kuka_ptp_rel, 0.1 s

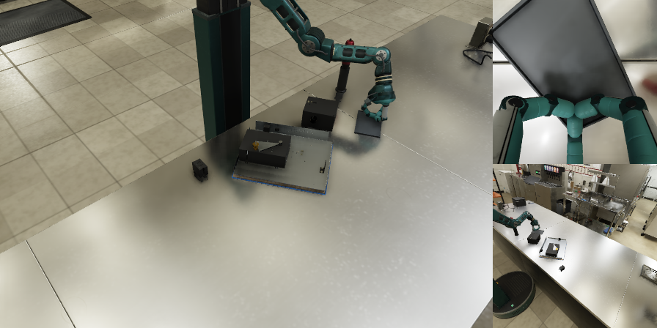R joints -27 37 58 -34 -74 -118, 584 190 2, 0 0 -100, -86 52 0, 2, tips 0 -10 135, 7 4 135, -8 5 135. Torso joints 622. Base. Camera 1154 -1002 932, -54 48 -69, 67 74 0

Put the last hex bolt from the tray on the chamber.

PTP_REL {A1 0.00, A2 0.15, A3 -0.45, A4 -0.04, A5 0.23, A6 0.16}
GRIP(3.9)
SET_thumb({thumb_x 0.0, thumb_y -1.6, thumb_z 0.1})
SET_index({index_x 1.0, index_y 0.5, index_z -0.4})
SET_middle({middle_x -1.5, middle_y 0.5, middle_z 0.0})
